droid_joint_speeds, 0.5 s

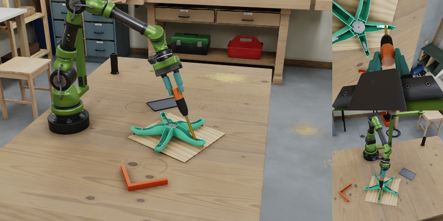R joints -7 12 3 106 -45 51 -73, 464 -6 208, 42 -29 -86, 90 4 43, 31. Camera 788 -1380 809, -23 87 -44, 97 25 -1

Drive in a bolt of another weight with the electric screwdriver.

[0.00, 0.00, 0.00, 0.00, 0.00, 0.00, 0.00, 0.77]
